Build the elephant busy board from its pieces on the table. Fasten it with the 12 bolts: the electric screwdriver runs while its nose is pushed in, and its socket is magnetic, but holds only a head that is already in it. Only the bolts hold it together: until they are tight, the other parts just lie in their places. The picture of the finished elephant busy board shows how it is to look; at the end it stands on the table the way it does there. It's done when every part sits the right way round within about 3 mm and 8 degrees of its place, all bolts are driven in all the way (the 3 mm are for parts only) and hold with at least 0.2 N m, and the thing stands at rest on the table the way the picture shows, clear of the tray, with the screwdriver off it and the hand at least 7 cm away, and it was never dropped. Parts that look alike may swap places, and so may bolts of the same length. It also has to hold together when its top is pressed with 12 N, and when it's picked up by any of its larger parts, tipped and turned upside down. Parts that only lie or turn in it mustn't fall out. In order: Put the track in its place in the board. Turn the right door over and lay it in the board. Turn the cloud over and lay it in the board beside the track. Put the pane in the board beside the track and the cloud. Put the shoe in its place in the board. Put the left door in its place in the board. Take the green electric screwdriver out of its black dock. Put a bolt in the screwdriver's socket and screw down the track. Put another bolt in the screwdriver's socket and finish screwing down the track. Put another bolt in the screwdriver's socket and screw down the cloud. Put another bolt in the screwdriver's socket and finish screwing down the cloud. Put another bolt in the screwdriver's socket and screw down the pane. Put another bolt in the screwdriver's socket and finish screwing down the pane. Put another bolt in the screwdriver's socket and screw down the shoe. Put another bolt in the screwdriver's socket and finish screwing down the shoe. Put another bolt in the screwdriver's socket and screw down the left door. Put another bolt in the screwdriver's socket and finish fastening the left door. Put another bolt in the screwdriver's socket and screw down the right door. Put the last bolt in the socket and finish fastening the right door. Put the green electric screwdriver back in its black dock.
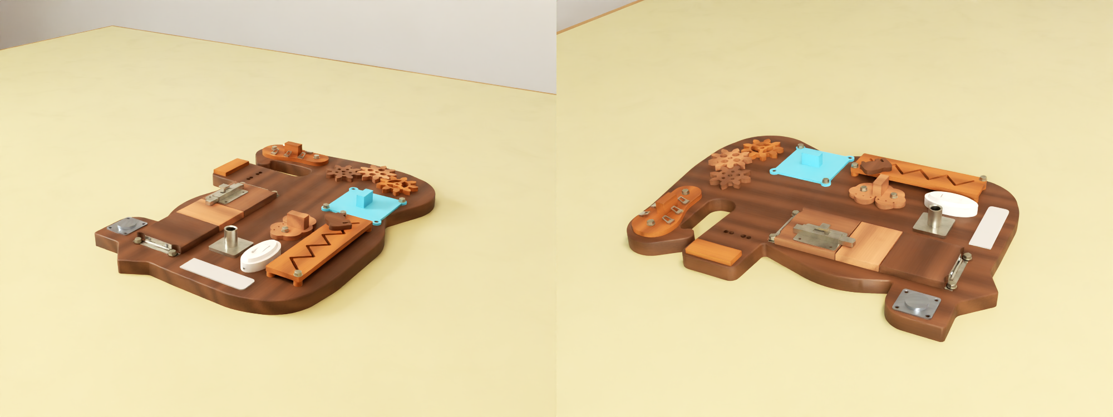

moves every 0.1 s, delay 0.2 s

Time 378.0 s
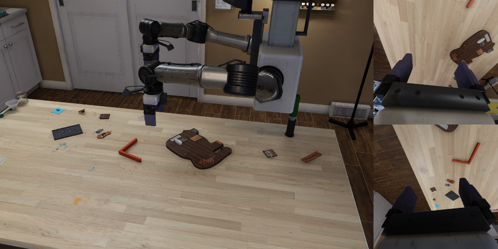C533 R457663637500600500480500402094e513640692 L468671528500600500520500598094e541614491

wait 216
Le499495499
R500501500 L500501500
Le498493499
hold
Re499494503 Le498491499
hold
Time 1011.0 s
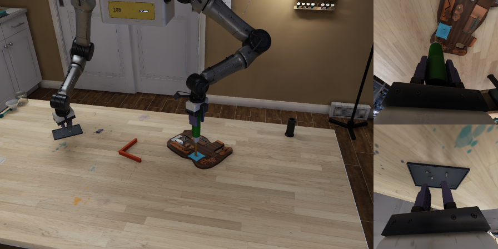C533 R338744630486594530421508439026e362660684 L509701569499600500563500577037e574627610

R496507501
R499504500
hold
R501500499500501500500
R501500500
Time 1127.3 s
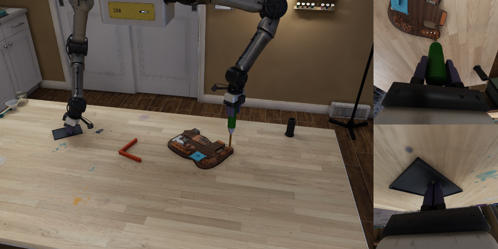C533 R341754632458591504492500400002e355656689 L552704591499600500564501577037e591594626

L500501500
hold
hold
hold
hold
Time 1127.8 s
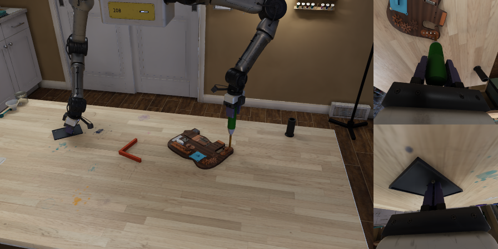C533 R341754632458591504492500400002e355656689 L552705591499600500564501577037e591595627

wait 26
R501498501 L501500500
R501494500 L501502500
R502487499 L500503500
R504481498501500498500e493492506 L499503499
R512478497502500495500 L500502499
R520478494503499492500 L500503500
R530479492505498489500
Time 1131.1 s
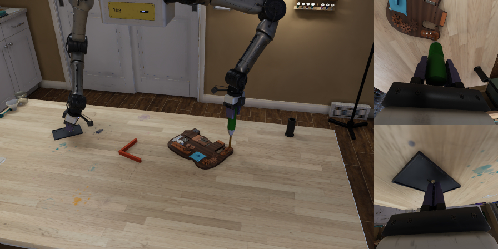C533 R343748632459591505492502400002e353653692 L552706591499600500564500577037e590597628

R539481490506498486500e499502497
R544483487506498483500
R545484484507498482500 L501502500
R547486483507498481500
R549490483506497481500 L500502500
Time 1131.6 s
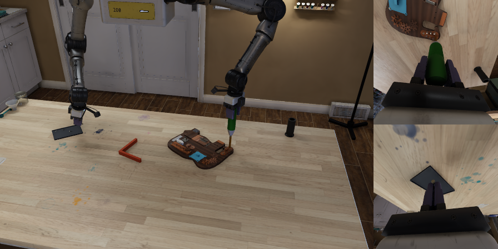C533 R361738627482598513497512401002e354655690 L552706591499600500564500577037e590598628

R551494483505497481500e514512480
R552498482505498481500
R553500481505498480500
R555500481504498480500
R553500482504498480500
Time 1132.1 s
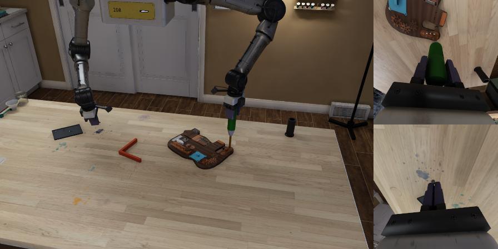C533 R388734618515596523507522403002e363661679 L552706591499600500564500577037e590598628

R550500483504498480500 L500502500
R548502484503498480500
R548506485502498481500
R549510485502499481500
R549512485502499481500 L500502501
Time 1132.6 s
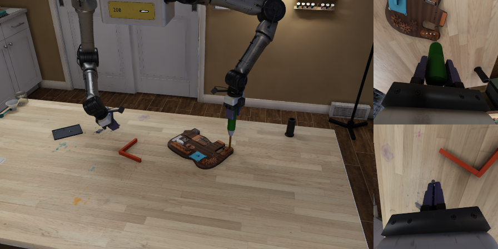C533 R415735609547583531520524405002e377666666 L552707591499600500564500577037e590598628

R549514485502499481500
R548516485501499482500 L500502500
R543515486501500483500
R536513489500500486500 L500502500
R525510493500500490500
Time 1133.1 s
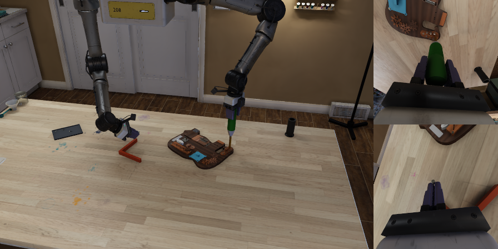C533 R442742601571561535530519406002e392667647 L552707591499600500564501577037e590598628

R516506495500500493500
R507503497
R502501499500500499500 L500501500
hold
L500502500
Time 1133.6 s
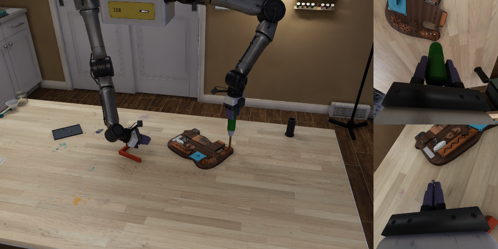C533 R452746598579550535532515406002e398665636 L552707591499600500564500577037e590598628

hold
hold
hold
hold
hold
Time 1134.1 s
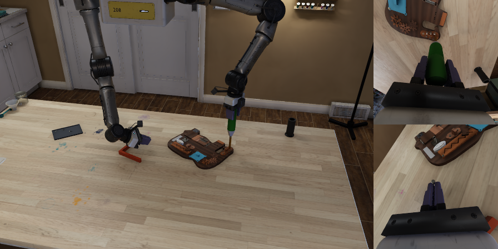C533 R452746598580550535532515406002e398665636 L552707591499600500564500577037e590599628

hold
hold
hold
hold
hold
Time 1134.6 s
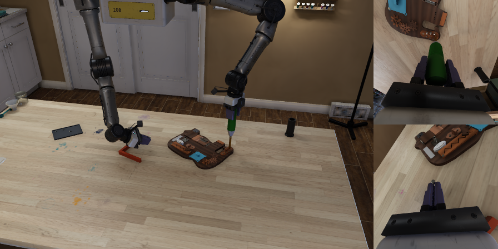C533 R452746598580550535532515406002e397665636 L552707591499600500564500577037e590599628

hold
hold
hold
hold
hold
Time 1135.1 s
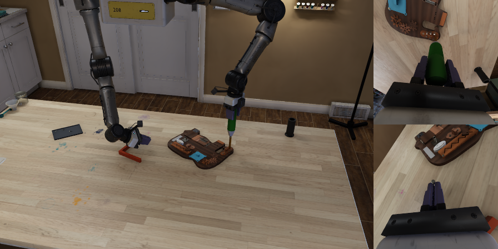C533 R452746598580550535532515406002e397665636 L552707591499600500564500577037e590599628

hold
L500502500
L500503500
hold
hold
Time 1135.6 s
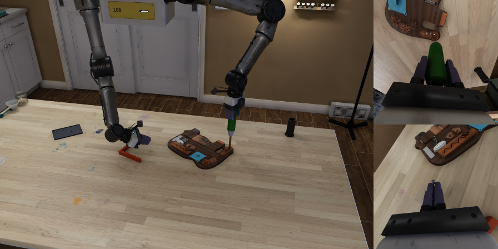C533 R452746598580550535532515406002e397665636 L552707591499600501564500577037e590599628

hold
hold
hold
hold
hold
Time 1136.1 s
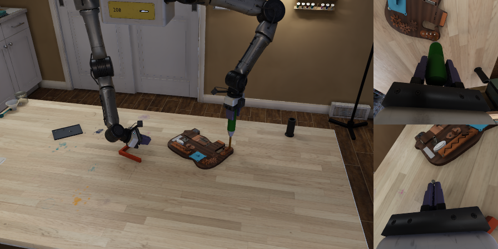C533 R452746598580550535532515406002e397665636 L552707591499600501564500577037e590599629

hold
hold
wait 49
L500501501
L500499501
L497497501500500498500
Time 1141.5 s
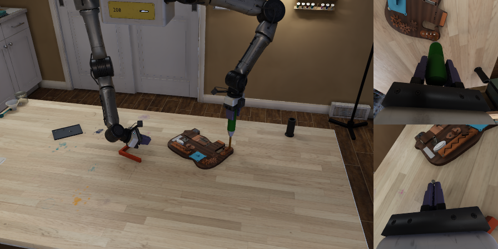C533 R452746598580550535532515406002e397665636 L552707591499600500564500577037e590599628

L489497500501500492500
L480499499501500487500
L475501498501500485500
L475503497500500487500
L476505499501500488500
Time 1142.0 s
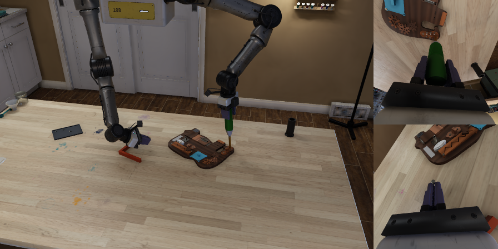C533 R451746598579550535532515406002e397665636 L545707591517599502563488577037e586611633

L476506499501500488500
L476507499501500488500
L479505498501500490500
L488500499
L497495500500500499500
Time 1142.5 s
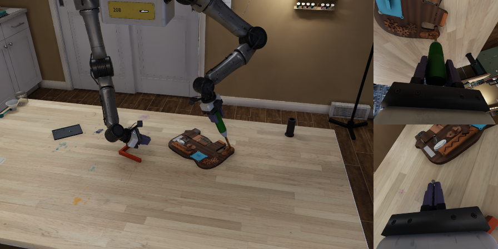C533 R452746598579550535532515406002e397665636 L532710590541591503558471577036e572633634

L500492501
L498489500e501498503
L494484501500500502500
L489481502500500503500
L482480503500500503500
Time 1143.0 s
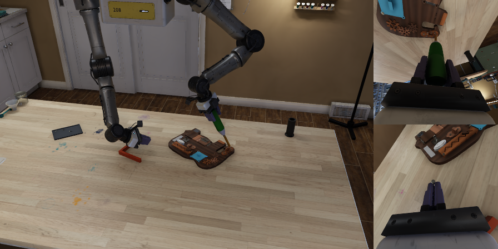C533 R452746598579550535532515406002e397665636 L530706590541591503558471577037e572633634

L472482504500499504500
L459485506500500507500
L452487507499500508500
L450487506499500509500
L450487505500500509500e470528502
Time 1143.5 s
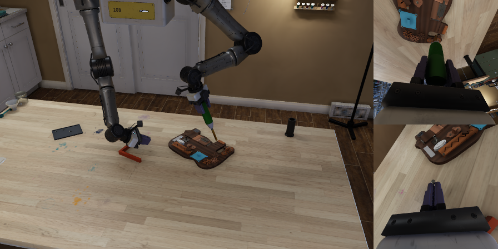C533 R452746598579550535532515406002e397665636 L514697593532595502560478577037e567639635

L450489504500500509500
L448490505500500509500
L448490506499500509500
L449489507499500509500
L450489507500500509500e460521502
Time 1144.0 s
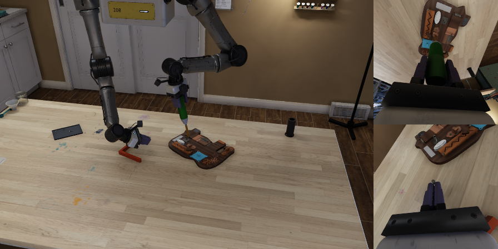C533 R452746598579550535532515406002e397665637 L487692596516599501563489577037e551653635

L451489506500500508500
L454491503500500508500
L459493501500500507500
L467496501500500505500
L474498501499500504500
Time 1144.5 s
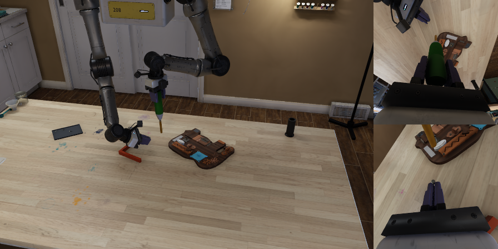C533 R452746598579550535532515406002e397665636 L462687598502600501564498577037e531662634

L484499501
L491500500
hold
hold
hold
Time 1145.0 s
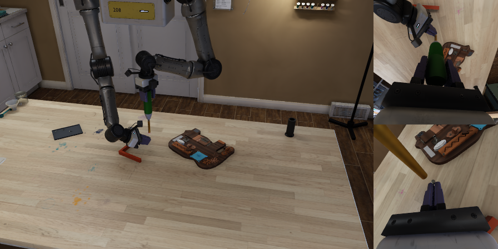C533 R452746598579550535532515406002e397665636 L454688598498600500564501577037e525664633

hold
L500498500500500499500
hold
L499499499
hold
hold
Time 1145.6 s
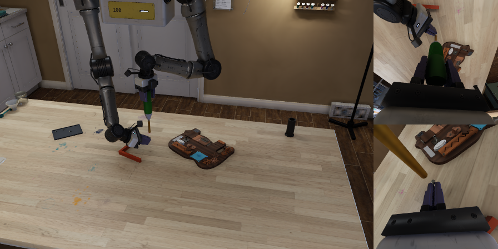C533 R452746598579550535532515406002e397665636 L454687598499600500564500577037e524664633

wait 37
L501500500
L502504500
L503507499
L502508499e502499505
R500500500 L501507499
R500499500 L500505501
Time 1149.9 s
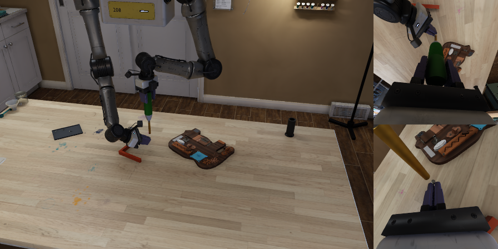C533 R452746598579550535532515406002e397665636 L454690598499600500564500577037e526664634

L500504500
L500503500
L500502500
R500500500 L500501500
L500501499
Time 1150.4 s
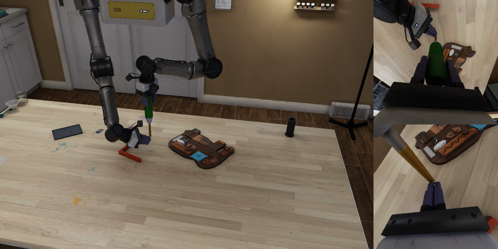C533 R452746598579550535532515406002e397665637 L454693598499600500564501577037e526664635

L501500498
hold
L501499498
L500500498500492500500
L500500499500475500500
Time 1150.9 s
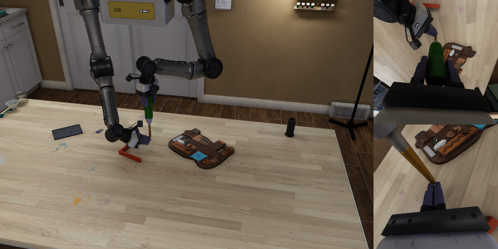C533 R452746598579550535532515406002e398665636 L455693597499600500564501577037e526664635

L500500501500462499500
L500500501500458500500
L500500501500458500500e473499537
L499500501499458500500
L498499502500457500500
